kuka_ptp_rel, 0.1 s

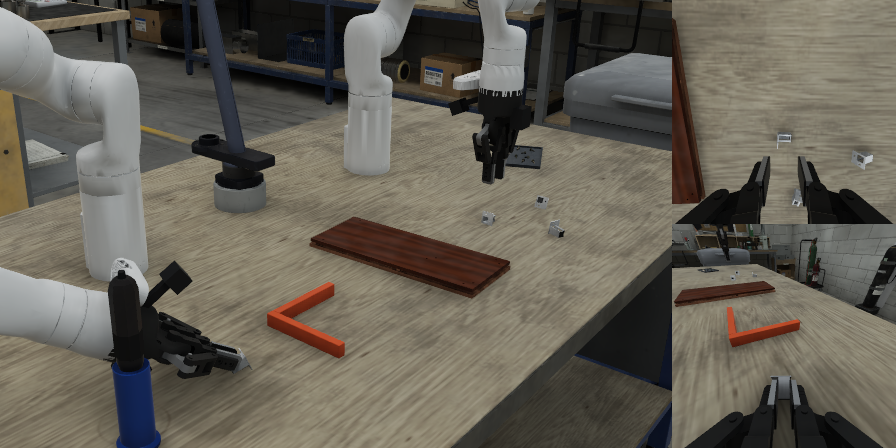R joints -67 63 -15 108 -44 57 162, 407 -437 28, 36 80 -49, 91 -41 0, 12. L joints 1 27 -19 117 14 38 151, 415 231 106, 0 0 -100, 0 100 0, 30. Camera 1074 -1027 571, -58 72 -38, 77 63 1

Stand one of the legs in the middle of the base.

R: PTP_REL {A1 -0.03, A2 -0.36, A3 -0.05, A4 0.13, A5 0.03, A6 0.16, A7 -0.20}
R: GRIP(0.0)
L: GRIP(29.2)
